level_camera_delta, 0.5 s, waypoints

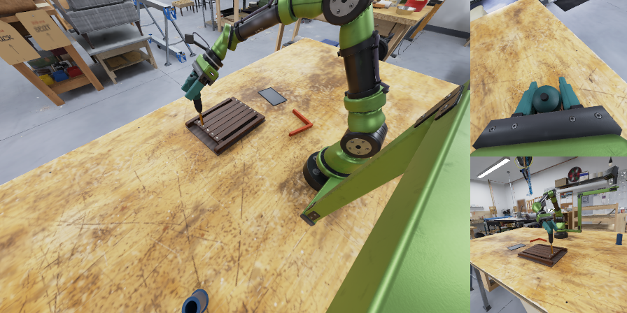R -168 326 509, -70 64 -32, -41 1 91, 41. Camera 536, 0 82 57, 100 0 0

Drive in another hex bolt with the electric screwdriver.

R501506500500500500490
